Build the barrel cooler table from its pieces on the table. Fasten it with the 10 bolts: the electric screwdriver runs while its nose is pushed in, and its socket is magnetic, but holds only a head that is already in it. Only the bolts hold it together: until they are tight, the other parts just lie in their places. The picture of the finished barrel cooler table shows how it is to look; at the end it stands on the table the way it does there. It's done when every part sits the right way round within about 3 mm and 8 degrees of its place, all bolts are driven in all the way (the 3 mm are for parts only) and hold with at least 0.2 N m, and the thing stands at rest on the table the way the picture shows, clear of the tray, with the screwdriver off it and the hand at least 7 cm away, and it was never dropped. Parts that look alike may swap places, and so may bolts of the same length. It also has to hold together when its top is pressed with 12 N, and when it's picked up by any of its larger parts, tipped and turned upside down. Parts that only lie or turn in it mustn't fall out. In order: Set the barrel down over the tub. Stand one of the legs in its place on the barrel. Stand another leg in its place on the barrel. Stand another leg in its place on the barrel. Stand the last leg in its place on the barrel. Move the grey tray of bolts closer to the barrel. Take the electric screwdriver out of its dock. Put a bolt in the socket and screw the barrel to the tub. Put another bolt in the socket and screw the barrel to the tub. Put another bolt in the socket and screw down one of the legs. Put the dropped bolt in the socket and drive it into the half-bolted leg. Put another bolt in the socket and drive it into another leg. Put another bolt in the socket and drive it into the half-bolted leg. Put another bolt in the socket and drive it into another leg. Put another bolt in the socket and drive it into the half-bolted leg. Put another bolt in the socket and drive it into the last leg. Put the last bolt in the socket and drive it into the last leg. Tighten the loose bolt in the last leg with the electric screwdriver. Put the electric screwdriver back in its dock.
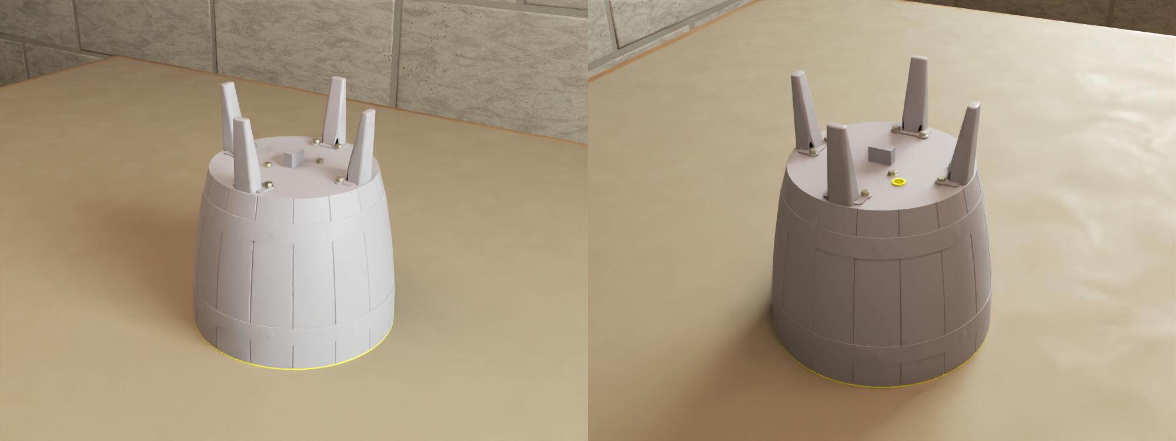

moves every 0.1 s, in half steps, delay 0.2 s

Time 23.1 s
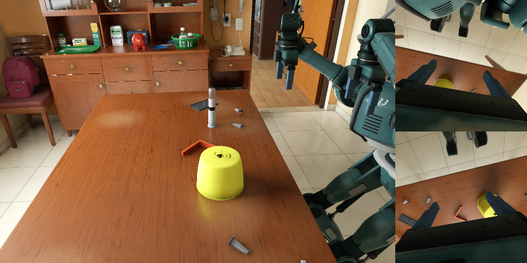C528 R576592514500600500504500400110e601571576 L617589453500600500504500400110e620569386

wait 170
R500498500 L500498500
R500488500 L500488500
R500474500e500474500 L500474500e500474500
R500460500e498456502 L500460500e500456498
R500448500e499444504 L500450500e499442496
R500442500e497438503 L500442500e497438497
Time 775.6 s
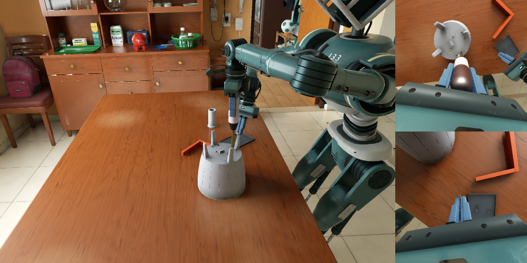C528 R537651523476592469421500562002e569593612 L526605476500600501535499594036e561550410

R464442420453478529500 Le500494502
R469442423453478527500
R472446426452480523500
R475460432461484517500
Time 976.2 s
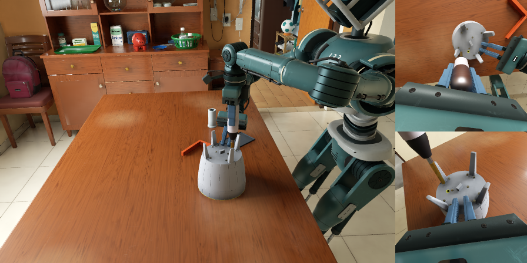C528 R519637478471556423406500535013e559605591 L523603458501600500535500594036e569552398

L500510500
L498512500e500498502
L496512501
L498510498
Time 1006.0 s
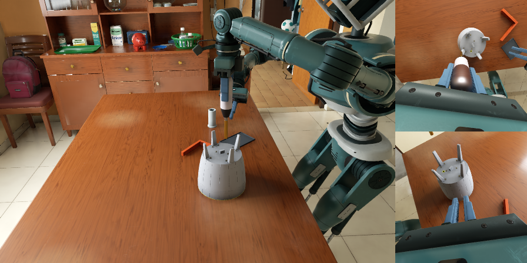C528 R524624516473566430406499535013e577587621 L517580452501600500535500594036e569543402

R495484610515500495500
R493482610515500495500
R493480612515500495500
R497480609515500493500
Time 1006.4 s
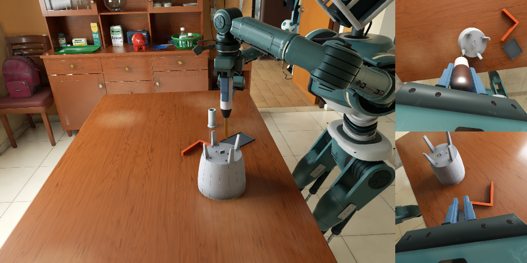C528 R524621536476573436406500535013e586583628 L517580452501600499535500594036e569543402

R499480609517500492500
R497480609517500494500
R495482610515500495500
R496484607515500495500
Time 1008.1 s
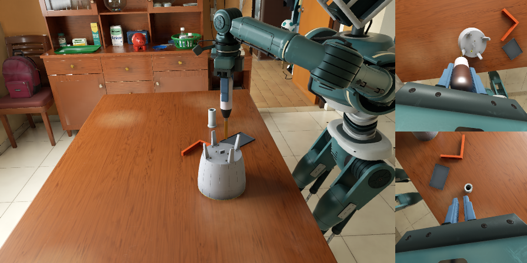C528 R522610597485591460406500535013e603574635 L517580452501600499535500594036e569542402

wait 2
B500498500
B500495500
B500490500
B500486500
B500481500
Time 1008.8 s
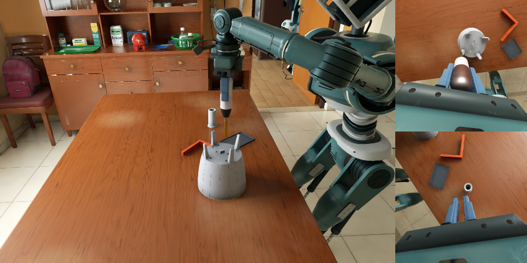C528 R522610598485591460406500535013e603574636 L517580453501600500535500594036e569542403

B500478500
B500474500
B500471500
B500468500
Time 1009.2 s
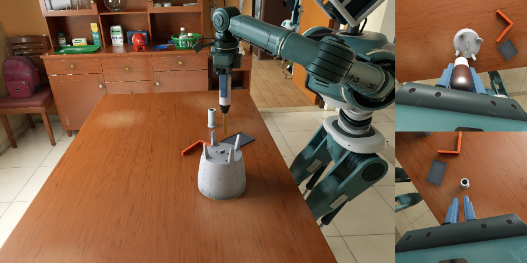C528 R522610607485591460406500535013e602574646 L516580463501600499535500594036e569542413

B500466500
B500464500
B500462500
B500461500
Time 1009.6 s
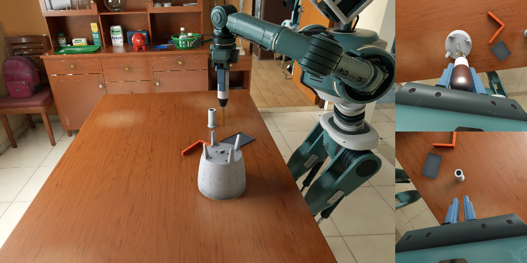C528 R521610620485591460406500535013e602574656 L516580475501600499535500594036e569542423

B500461500
B500461500
B500461500
B500462499
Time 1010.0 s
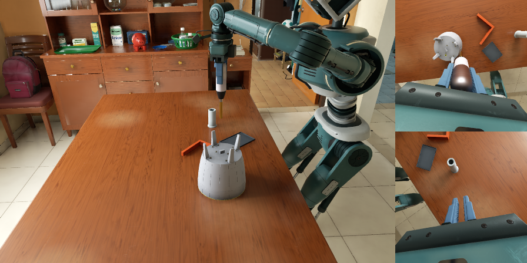C528 R521610638485591460406500535013e602574677 L515580493501600499535500594036e568542443

B500464499
B500465500
B500467500
B500470500
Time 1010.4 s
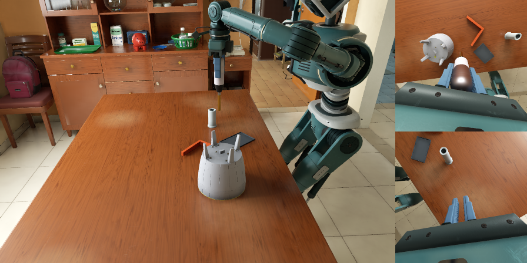C528 R521610654485591460406500535013e601574692 L515580509501600499535500594036e567542459

B500473500
B500477500
B500481500
B500485500
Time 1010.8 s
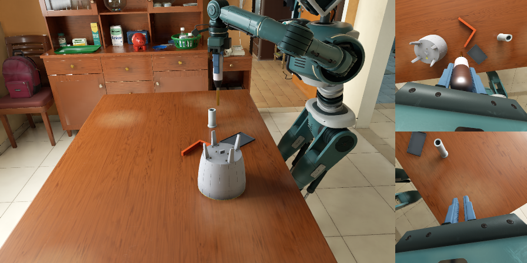C528 R520610664485591460406500535013e601574702 L515580520501600499535500594036e567542468

B500488500
B500492500
hold
hold
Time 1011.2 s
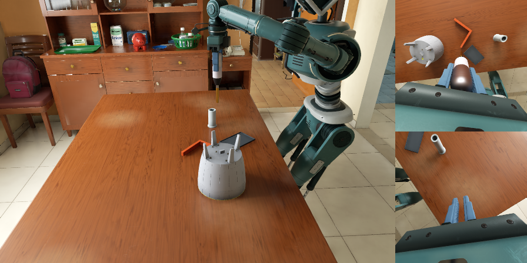C528 R520610671485591460406500535013e601574708 L514580526501600499535500594036e567542475

hold
hold
hold
hold
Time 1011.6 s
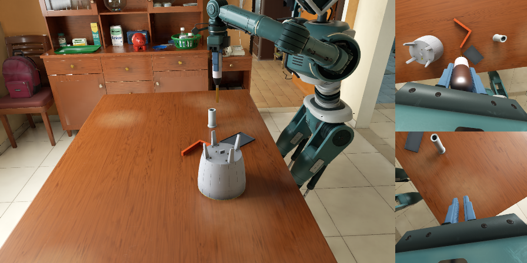C528 R520610671485591460406500535013e601574709 L514580526501600499535500594036e567542476

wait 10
L501498504
L501502512500502500500
L502506526500506500500
L500514547500508500500
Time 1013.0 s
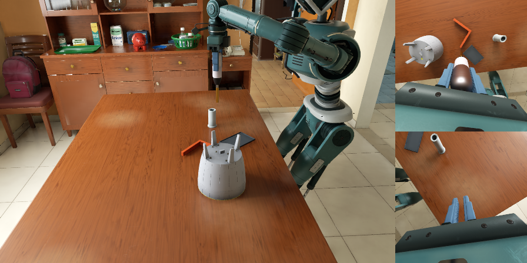C528 R520610671485591460406500535013e601574709 L514580527501600499535500594036e567542476

L498522566500512500500
L499530580500514500500
L499532588500516500500
L499534590502518502500
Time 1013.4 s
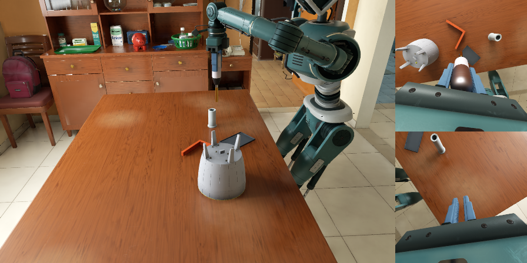C528 R520610671485591460406500535013e601574709 L514585540501600499543500590036e561543484

L499536590502518502500
L499534590500516500500
L499534592500516500500
L499534588500516502500
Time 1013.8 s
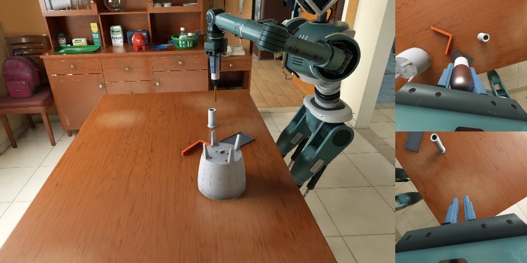C528 R520610671485591460406500535013e601574709 L514593559501600500554500584036e555546497

L498534584502516502500
L498530576502514500500
L498526566500512500500
L499520551500510500500e494504548
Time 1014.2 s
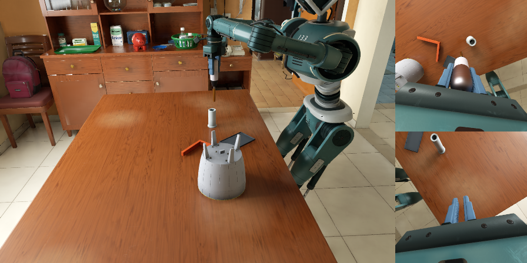C528 R520610671485591460406500535013e601574709 L514600575500600500562500578036e551549508

L500514539500506502500
L500506527500504502500
L499502516
hold
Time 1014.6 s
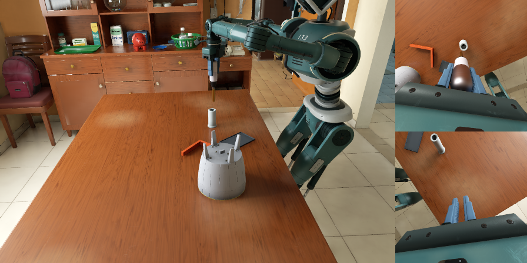C528 R520610671485591460406500535013e601573709 L513604585500600500567500575036e549550518

L500498502
hold
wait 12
L500502502
L499512504
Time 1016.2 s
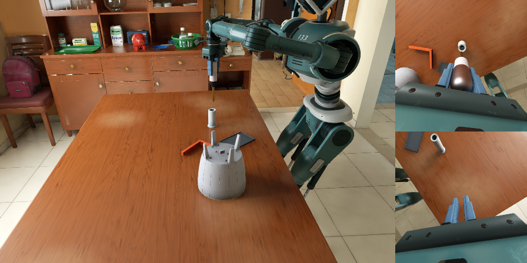C528 R520610671485591460406500535013e601573709 L513604587500600500567500574036e549551520

L495526507
L493542508
L493554508
L497562505
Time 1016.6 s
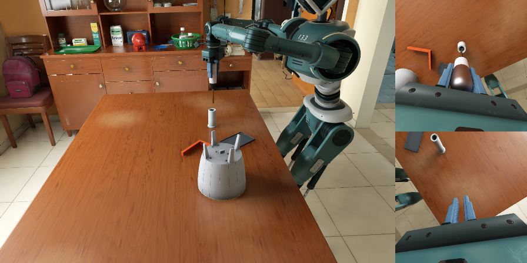C528 R520610671485591460406500535013e601573709 L513610588500600500567500574036e548554522

L502564502
L504560499
L504554499
L500544500
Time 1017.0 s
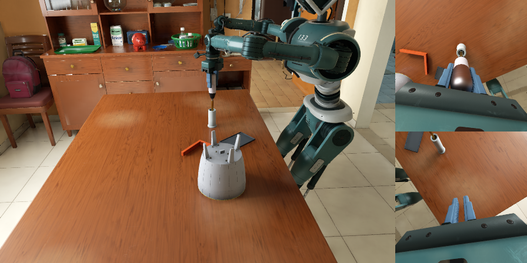C528 R520610671485591460406500535013e601573709 L512622588500600500567500574036e547559522

L500536502
L500532502
L500528500
L500520498
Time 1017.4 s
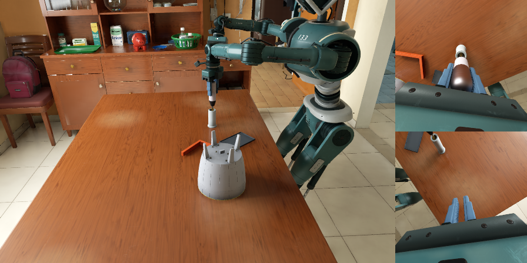C528 R520610671485591460406500535013e601573709 L513632589500600500567500574036e547565523

L500510500
hold
hold
hold
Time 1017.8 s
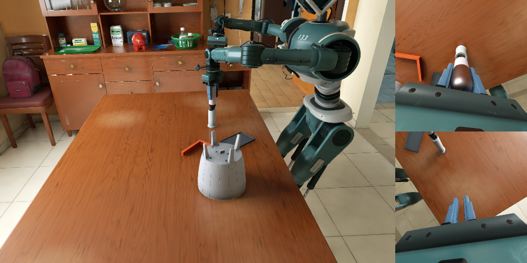C528 R520610671485591460406500535013e601573709 L513636588500600500567500574036e547567523

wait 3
L500500500
L500502500
L500504500
L500504500
L500504500
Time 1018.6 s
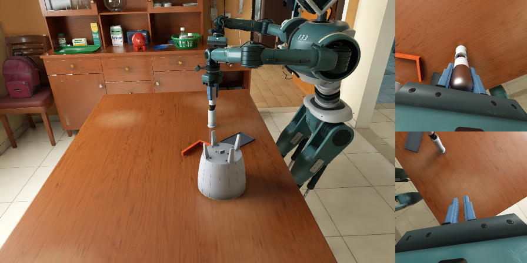C528 R520610671485591460406500535013e601573709 L512636589500600500567500574036e547567523

L500504500
L500504500
L500504500
L500506500
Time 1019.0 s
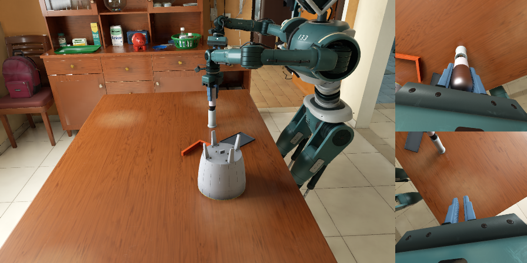C528 R520610671485591460406500535013e601573709 L512638589500600500567500574036e547568523

L500496500
hold
hold
hold
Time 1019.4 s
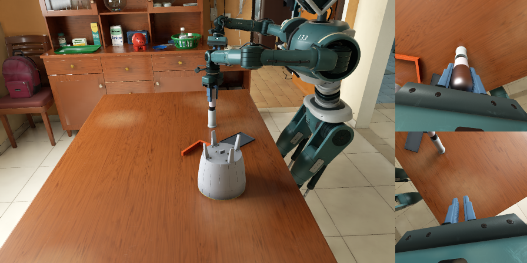C528 R520610671485591460406500535013e601573709 L512638589500600500567500574036e547568523

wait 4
L500500500
hold
L502502500
L502502500
L502502500
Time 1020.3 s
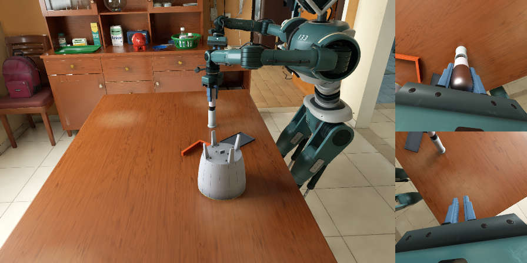C528 R520610671485591460406500535013e601573709 L512638589500600500567500574036e547568523

L502502500
hold
hold
hold
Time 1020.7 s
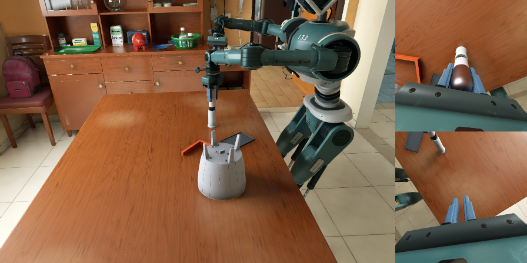C528 R520610671485591460406500535013e601573709 L512639589499600500567501574036e547569523

L502500500
L502502500
hold
L502502500
L502504500
L502502500
L500502500
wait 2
L502500500
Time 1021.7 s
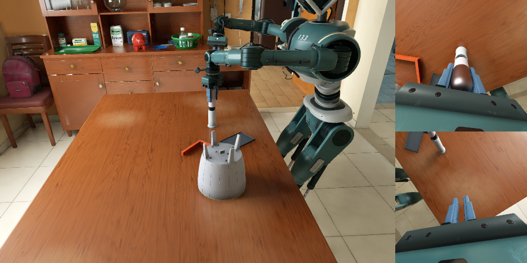C528 R520610671485591460406500535013e601573709 L512639589499600500567500574036e547569523

hold
L502500498
L500500500
hold
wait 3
